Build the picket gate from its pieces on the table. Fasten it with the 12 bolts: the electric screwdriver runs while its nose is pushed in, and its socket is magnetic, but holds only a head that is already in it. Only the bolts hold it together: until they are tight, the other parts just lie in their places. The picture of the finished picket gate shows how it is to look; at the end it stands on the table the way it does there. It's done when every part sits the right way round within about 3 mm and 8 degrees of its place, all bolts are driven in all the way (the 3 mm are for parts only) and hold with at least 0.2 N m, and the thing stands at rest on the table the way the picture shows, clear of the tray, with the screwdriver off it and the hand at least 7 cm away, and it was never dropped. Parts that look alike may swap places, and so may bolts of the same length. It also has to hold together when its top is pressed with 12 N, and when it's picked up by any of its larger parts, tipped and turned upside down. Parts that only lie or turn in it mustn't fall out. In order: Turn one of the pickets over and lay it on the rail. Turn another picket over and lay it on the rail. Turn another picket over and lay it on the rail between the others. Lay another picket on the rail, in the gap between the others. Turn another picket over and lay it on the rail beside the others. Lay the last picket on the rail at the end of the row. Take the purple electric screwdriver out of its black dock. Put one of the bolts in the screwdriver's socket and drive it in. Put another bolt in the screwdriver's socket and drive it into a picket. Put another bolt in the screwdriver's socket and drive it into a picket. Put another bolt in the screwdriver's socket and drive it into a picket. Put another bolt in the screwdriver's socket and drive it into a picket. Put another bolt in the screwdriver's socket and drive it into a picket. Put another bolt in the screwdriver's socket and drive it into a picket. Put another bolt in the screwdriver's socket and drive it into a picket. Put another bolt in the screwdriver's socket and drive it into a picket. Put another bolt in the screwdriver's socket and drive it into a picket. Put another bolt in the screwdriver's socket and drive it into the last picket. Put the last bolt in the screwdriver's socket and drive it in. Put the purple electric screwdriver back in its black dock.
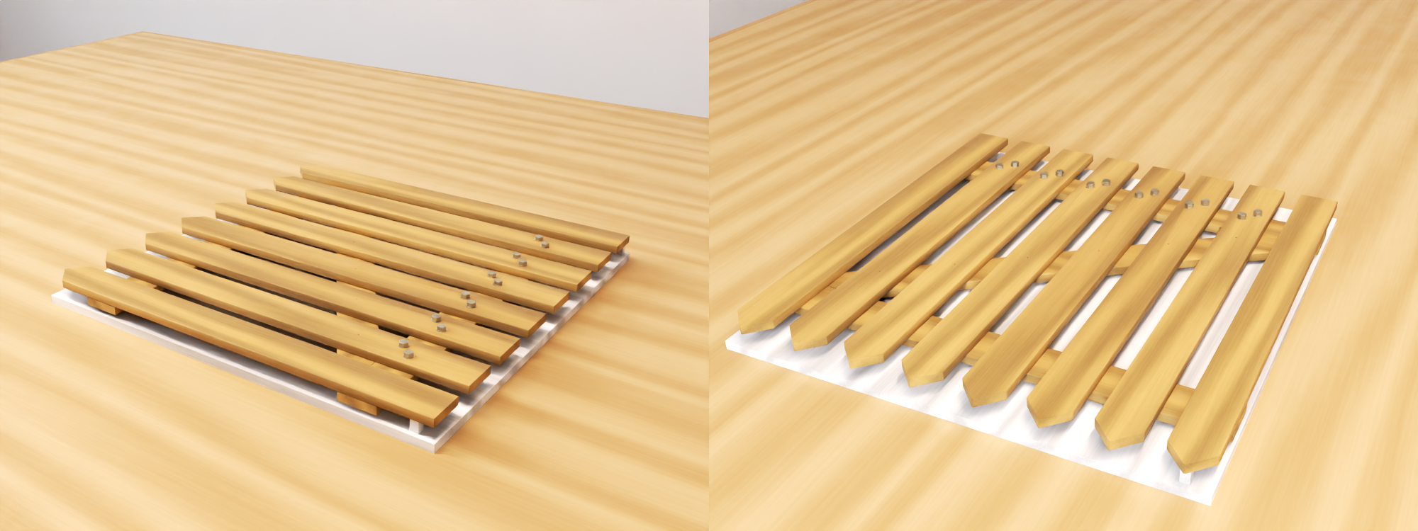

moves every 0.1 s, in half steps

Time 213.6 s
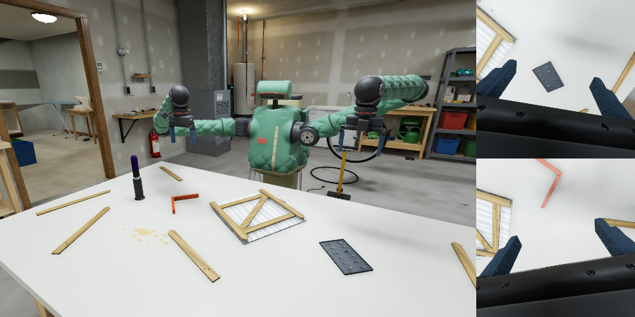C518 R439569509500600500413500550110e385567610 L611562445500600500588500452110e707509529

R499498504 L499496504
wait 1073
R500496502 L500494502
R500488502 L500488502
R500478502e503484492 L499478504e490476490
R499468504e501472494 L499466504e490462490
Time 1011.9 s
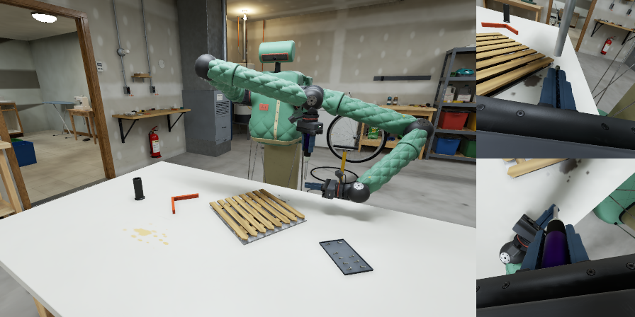C518 R579573491500600500455500589030e467483539 L581613493413506549549498587002e723555529

R505506505e517508493
R505510505
R505508505
R501506504
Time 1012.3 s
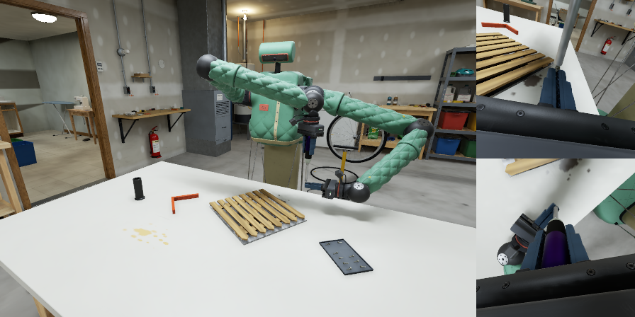C518 R581576491500600500455500589030e468484539 L581613493413506549549498587002e723556529

R499504504
R499504504
R499504504
R499508504 L500494502
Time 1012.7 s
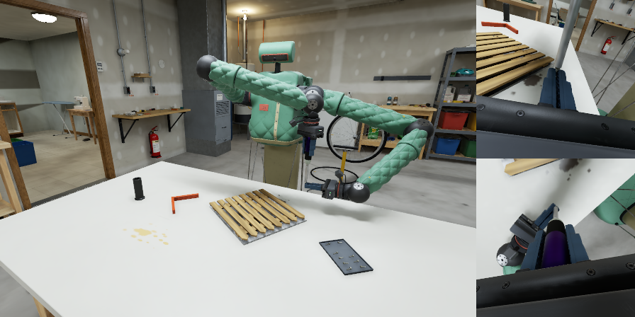C518 R580577491500600500455500589030e469484539 L581614493413506549549498587002e723556529

R499508504
R499508504
hold
hold
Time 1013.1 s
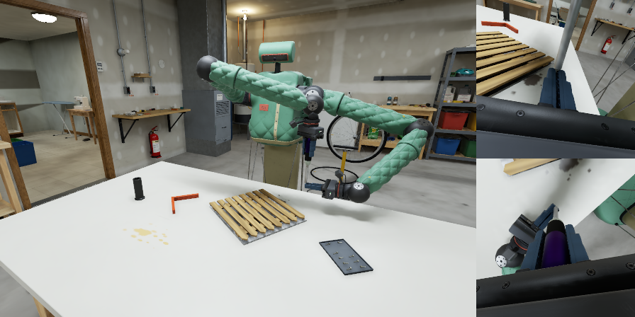C518 R580578491500600500455499589030e469485538 L581614493413506549549498587002e723556529

hold
hold
hold
hold
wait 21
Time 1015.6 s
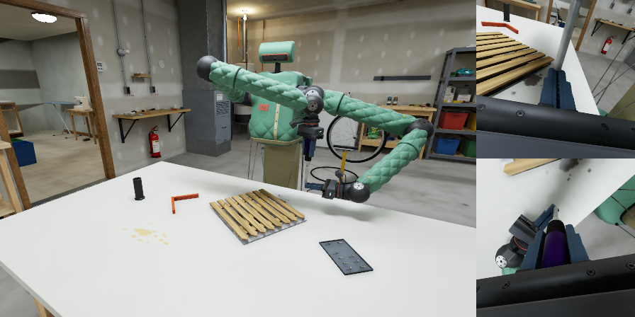C518 R580578491500600500455500589030e469485538 L581614493413506549549498587002e723556529

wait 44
L499494504500500500507
hold
hold
L500494502500500502500
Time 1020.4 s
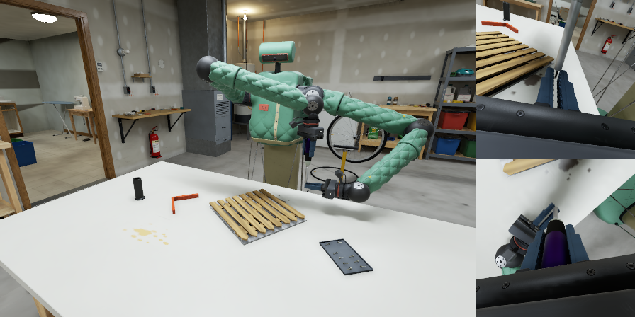C518 R581578491500600501455499589030e469485538 L581614493413506549549499587007e723555529

hold
R500498502
R500494502
R500488502 L502494502
R497480504 L504496501
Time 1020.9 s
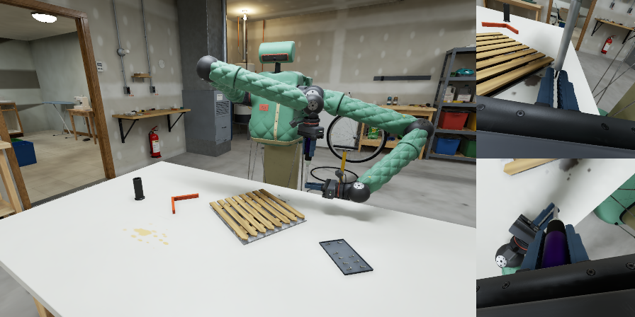C518 R581578491500600501455499589030e469485538 L581613492413506549549499587007e724555529

R493468503 L509496495502500498500
R487462502 L516496489505500495500
R472466499 L518494477513498484500
R454472498 L518494465523496472500
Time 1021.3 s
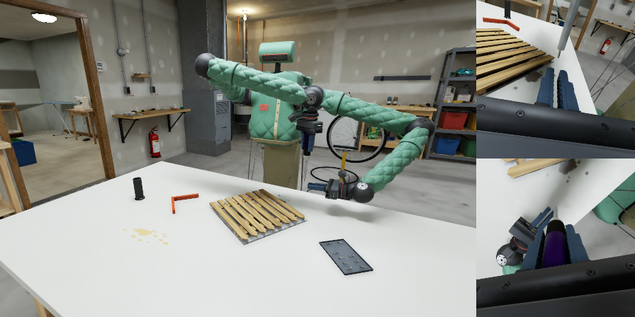C518 R578572491500600500455500589030e465482541 L584613489413508549548492587007e724553528

R430480496 L512492455534492457500
R408486494 L507490446544486445500
R397492494e434506529 L502490441549482438500
R398498492 L502492440550478436500
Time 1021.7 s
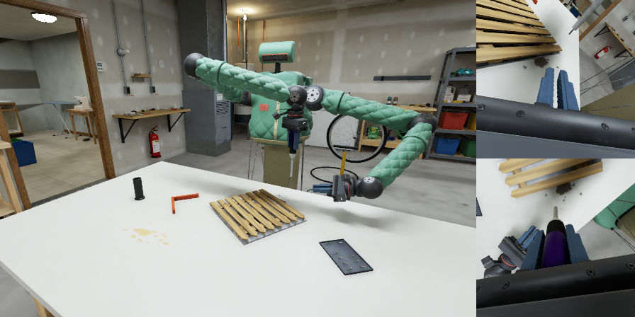C518 R560569489500600500455500589030e451481547 L586612478416526547530450582007e723548525

R398502492 L503492438550474436500
R396506492 L505494436550468436500
R396512492e440518530 L503496438548464437500
R398518492 L502498440545460439500
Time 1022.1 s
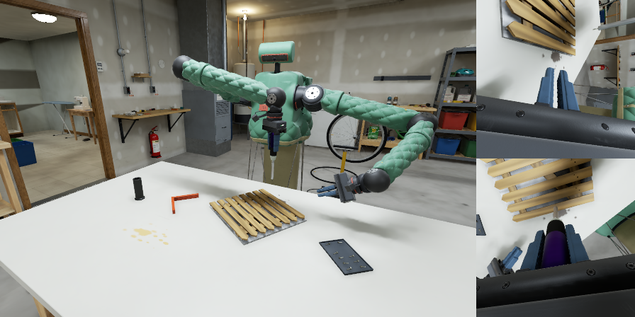C518 R538572487500600500455500589030e436483555 L586611464423548543483421559007e720547521

R396522490 L503500438543456440500
R398526492 L504502440541452442500
R398530492 L505502438538448444500
R400534493e459532527 L505504436536446443503
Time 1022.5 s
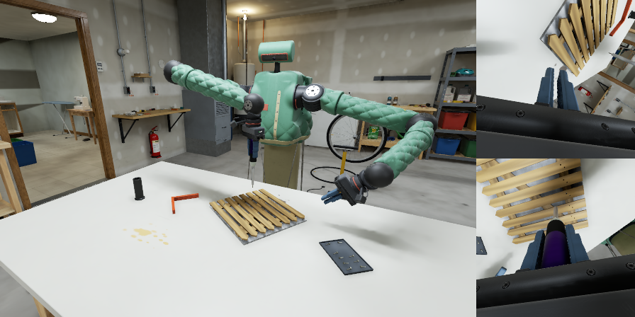C518 R516578484500600500455500589030e423488564 L587613449434566536436426520007e714548515

R404540491 L505508434532442445500
R414540491 L505508436530440446500
R428540494 L507510436527434448500
R446538497 L507514436523432449500
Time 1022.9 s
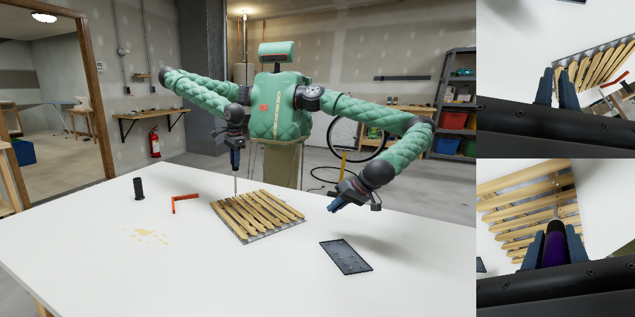C518 R498588482500600500455500590030e414494570 L589616435450582527414458471010e707550507

R467528500 L509514439518430452500
R484518501 L507514436516426454500e445508456
R495508503 L507516434512424455500
L507518436507424459500
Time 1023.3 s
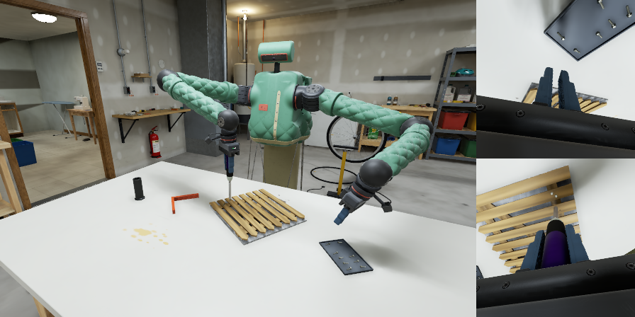C518 R493593481500600500455500589030e412497571 L591619420469594516434491426010e698550500

R499498504 L507520438503422460500
R499496504 L506520440500420464500
L506522444498424467500
L507526450495432471500
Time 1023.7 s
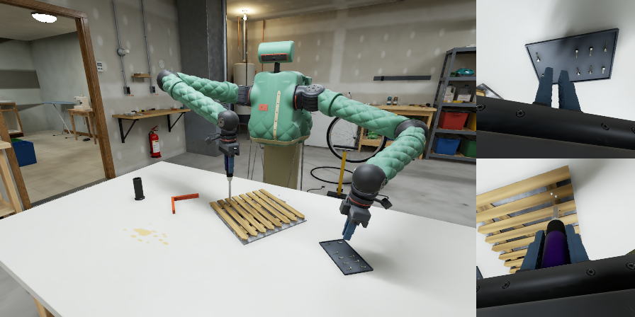C518 R493593481500600500455500589030e412497571 L593624408486599506478503402010e689552493

L505526460494446479500
L503526474495462485500
L502522488495478491500
L500516498
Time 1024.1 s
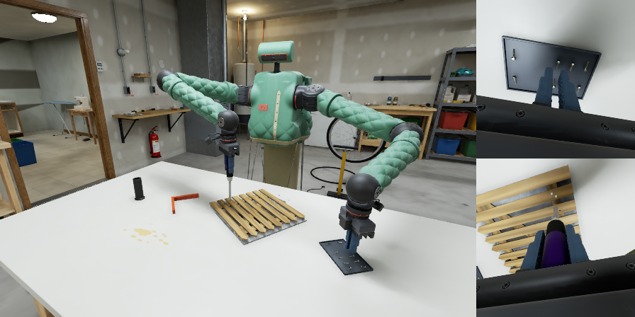C518 R493593481500600500455500589030e412497571 L594630400500600500515500401010e682554490

hold
L500500502
hold
hold
hold
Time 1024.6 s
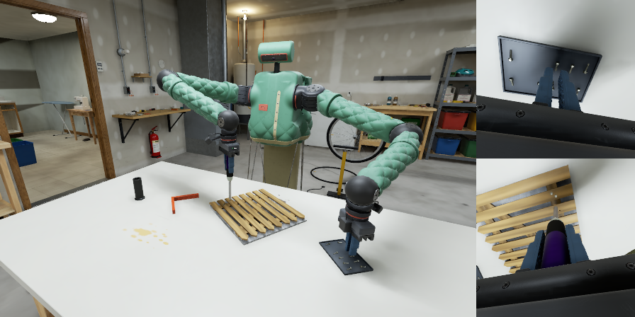C518 R493593481500600500455500590030e412497571 L594632400500600500515500401010e682555490

hold
hold
hold
hold
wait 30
